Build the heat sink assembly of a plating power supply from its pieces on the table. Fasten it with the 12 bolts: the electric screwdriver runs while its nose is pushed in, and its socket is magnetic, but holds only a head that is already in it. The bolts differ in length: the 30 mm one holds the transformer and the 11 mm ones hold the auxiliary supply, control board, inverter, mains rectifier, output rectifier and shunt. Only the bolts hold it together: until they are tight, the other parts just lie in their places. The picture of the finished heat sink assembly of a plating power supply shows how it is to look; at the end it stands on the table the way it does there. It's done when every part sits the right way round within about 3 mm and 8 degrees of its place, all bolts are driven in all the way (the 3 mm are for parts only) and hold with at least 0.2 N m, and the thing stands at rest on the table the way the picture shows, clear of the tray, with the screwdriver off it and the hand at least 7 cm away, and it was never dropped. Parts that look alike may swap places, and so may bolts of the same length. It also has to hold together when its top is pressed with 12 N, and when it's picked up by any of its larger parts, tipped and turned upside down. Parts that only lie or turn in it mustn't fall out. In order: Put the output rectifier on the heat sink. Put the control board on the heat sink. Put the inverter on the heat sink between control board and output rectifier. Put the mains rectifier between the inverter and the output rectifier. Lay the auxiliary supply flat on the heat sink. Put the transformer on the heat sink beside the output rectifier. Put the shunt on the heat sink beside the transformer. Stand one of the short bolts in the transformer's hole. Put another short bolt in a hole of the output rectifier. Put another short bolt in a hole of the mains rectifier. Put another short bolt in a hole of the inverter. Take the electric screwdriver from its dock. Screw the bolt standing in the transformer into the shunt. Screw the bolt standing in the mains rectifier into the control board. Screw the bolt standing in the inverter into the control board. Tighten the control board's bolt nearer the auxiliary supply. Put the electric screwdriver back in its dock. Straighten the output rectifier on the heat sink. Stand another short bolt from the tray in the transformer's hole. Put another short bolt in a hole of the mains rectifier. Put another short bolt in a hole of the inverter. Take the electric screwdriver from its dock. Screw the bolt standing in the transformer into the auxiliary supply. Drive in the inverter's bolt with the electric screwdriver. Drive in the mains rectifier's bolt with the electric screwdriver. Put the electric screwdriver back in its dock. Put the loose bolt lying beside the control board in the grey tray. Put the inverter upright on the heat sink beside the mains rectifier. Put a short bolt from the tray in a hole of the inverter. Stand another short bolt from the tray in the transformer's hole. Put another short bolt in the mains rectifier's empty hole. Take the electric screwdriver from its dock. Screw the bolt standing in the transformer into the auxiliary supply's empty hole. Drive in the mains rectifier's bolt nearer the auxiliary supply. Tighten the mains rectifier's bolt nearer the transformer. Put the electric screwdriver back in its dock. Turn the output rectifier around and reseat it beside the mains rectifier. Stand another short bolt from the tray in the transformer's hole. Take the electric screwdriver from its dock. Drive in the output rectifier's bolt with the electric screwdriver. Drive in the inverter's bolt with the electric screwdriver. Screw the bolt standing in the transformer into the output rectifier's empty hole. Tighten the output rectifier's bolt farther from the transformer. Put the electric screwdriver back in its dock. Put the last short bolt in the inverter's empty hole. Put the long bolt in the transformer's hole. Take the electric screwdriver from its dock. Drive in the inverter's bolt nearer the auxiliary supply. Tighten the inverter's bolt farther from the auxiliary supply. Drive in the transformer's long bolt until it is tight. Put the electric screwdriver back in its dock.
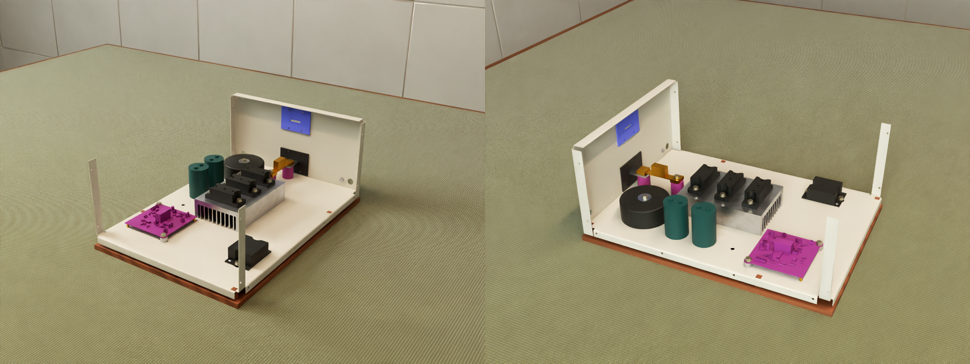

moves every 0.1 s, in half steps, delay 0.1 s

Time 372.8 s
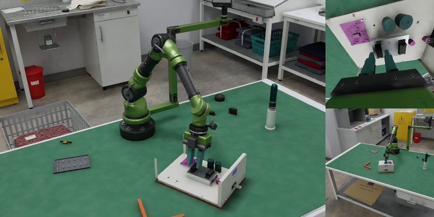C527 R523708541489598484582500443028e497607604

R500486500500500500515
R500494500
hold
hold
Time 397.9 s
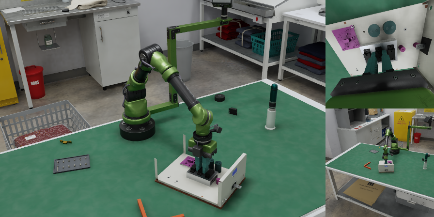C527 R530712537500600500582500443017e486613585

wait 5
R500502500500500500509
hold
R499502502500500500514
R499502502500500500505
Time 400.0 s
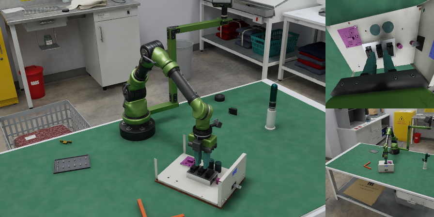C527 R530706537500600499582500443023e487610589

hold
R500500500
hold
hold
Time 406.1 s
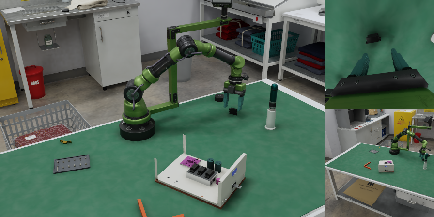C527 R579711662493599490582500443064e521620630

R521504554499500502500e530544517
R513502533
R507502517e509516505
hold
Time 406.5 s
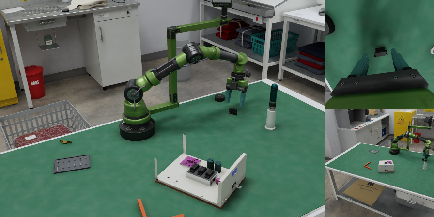C527 R583712672491599489582501443064e528629634

hold
hold
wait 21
R500504500498500499495
R499510498e504506493
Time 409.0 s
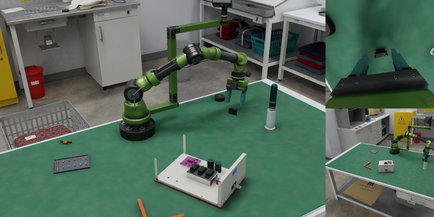C527 R583712672492599489582501443064e528630634

R499520496500498500495
R498532493500498500495e512520481
R497536497
R499536498498500499495
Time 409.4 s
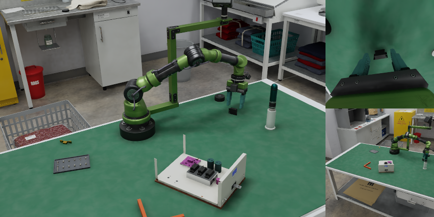C527 R583716672492599489583500444059e530633632

R500530500498500499504e507516496
R498522499500500500504
R499512498
hold
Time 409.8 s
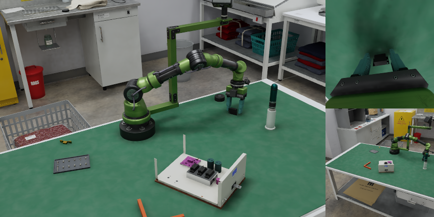C527 R583722671492599488583500444054e532636631

R500500500
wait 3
R500500500501500498503
hold
R500500500500500500500
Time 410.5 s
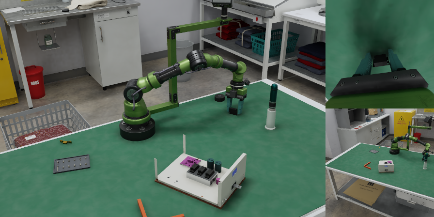C527 R583723671493599488583499444048e532636631

hold
R500500500500500500503
R500500500500500500503
R502500501500500500495
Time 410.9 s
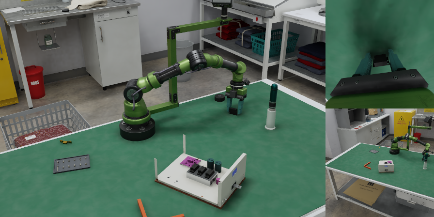C527 R583723671493599488583499444051e532636631

R501500502
hold
R500500500500500500505
R500500500
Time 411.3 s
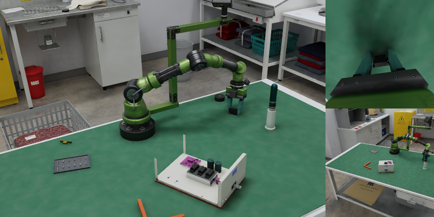C527 R583723671493599488583499444046e532637631

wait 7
R500500500500500500497
hold
hold
hold
hold
R500500500500500500497
hold
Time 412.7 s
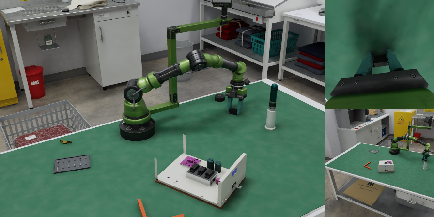C527 R583723671493599488583499444043e532636631

R500500500500500500497
hold
R500500500500500500497
hold
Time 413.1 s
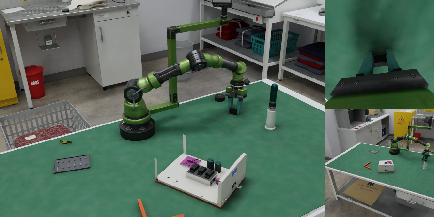C527 R583723671493599488583499444037e532636631

R500500500500500500497
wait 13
R500496500
R500490500
R499476498503500497500
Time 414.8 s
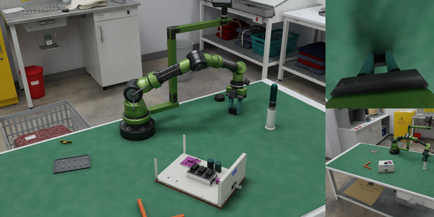C527 R583723671493599488583499444033e532636631

R496464493508500494500
R493454488516500490500
R491450483523500486500
R489452480526500483500
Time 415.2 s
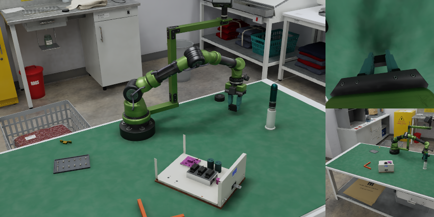C527 R582716670497600494583499444033e528630626

R490456478529500481500e453464419
R487466479529500481500
R487474479529500481500
R487484479529500481500
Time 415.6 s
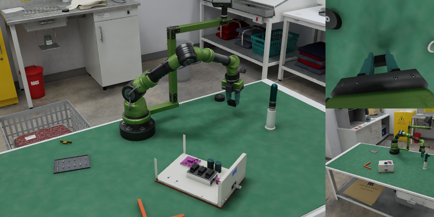C527 R580706665511598515583499444033e518622609

R487490479529500480500
R485494479529500480500
R485496479529500481500
R487502479529500481500e462530426
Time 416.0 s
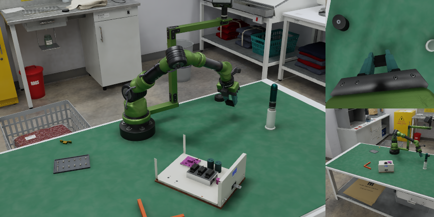C527 R577703661525590535582499443033e508620594

R487508479529500481500
R486516477529500481500
R486524477529500481500
R486532477529500481500
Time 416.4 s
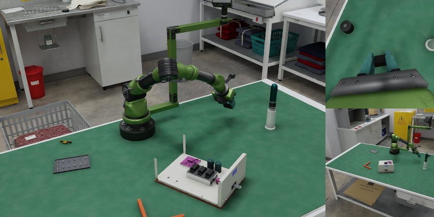C527 R574705656537577552582499443033e500627579

R489540476529500481500
R490542478524500484500
R490542484519500487500
R493534489513500491500
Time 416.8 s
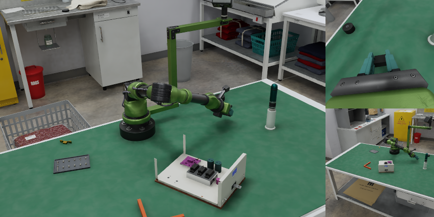C527 R571713651547559566582499443033e493646565

R495526496
R499518498
R500510500
R500504500500500500500
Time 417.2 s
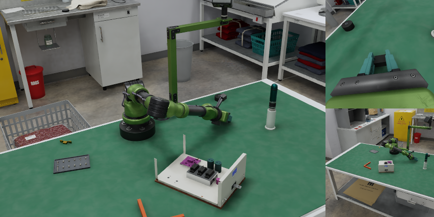C527 R570719650549553569582499443033e491656561

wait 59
R500500500500500500515
hold
hold
hold
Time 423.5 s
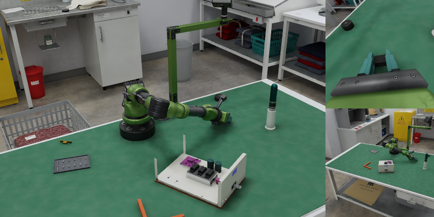C527 R570719650549553569582499443033e491656561

hold
hold
hold
R500494500
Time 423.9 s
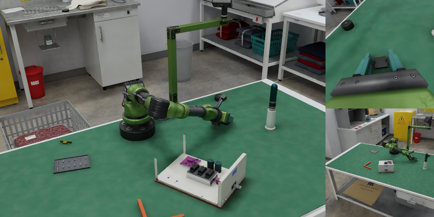C527 R570719650549553569582499443048e491656561

R500488500
R500484500
R500482500498498499500
R500486500494492498500
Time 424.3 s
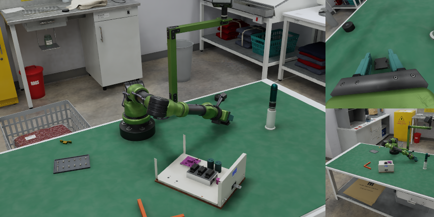C527 R570716650549553569582499443048e490655561

R498494501488484498500e501514498
R498498501484478497500
R498500501480474496500
R496500501478470496500
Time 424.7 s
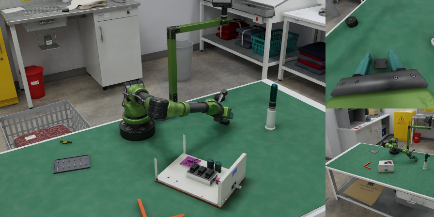C527 R570715650541559570588493454048e490657561

R496500501476470495500
R498502501476470495500
R498502501476470497500
R496500499476470497500
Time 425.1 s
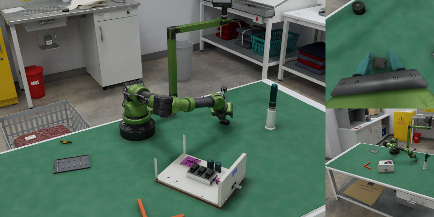C527 R569715650528570566596484477048e495655563

R497500497476472495500
R497500497478472496500e523482520
R497502497478470497500
R497500497476470497500
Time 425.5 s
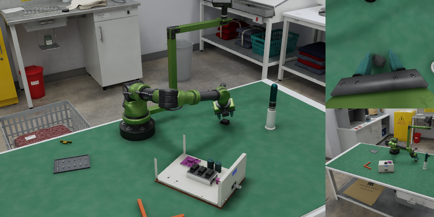C527 R568715650516580558598479501048e500650567

R497500497476470495500
R497500497476470495500
R497500497476470495500
R499500496476470495500e523478528
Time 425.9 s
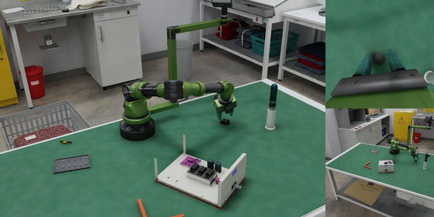C527 R567716649507589546594478527048e506644573

R499500496478472497500
R499500496478472497500
R499498496476470495500
R499498496476470495500
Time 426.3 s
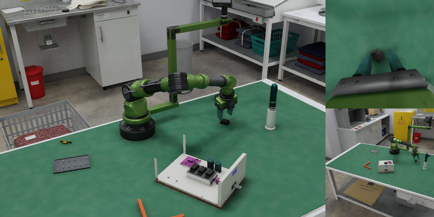C527 R567716648501595531585483550048e510639580

R499498496476470497500
R501498496476470497500
R502498494478472496500
R502498494478472496500
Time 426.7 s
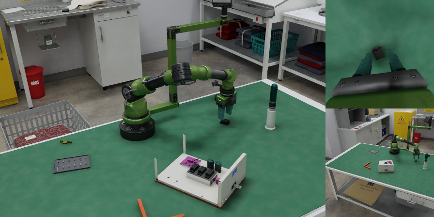C527 R567715647499599514571491570048e514633588

R501498496480474496500e510486528
R501498498484482497500
R501498498490488499500
hold
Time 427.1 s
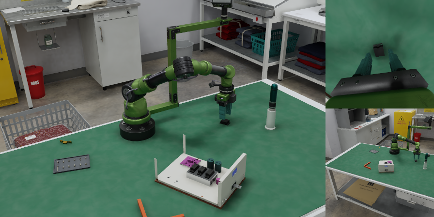C527 R567715646500600501558499581048e516630594

hold
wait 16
R500502500500500500496
R500506500
R498510499
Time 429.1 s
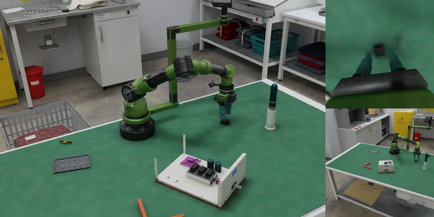C527 R567715646500600500557500582048e516629595

R498518499
R498526499498500499500
R498526499
R501522498
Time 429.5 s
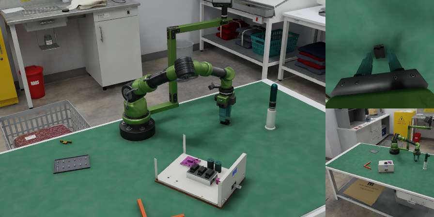C527 R567718646500600500557500582044e517631595

R502516499
R502512499
hold
hold
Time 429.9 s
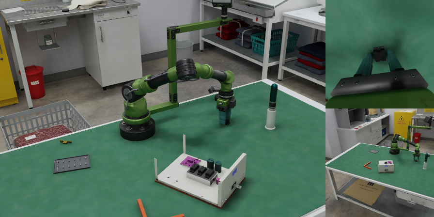C527 R567722646500600499557500582044e519632595

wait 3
R500500500500500500495
hold
R500500500500500500495
R500500500500500500495
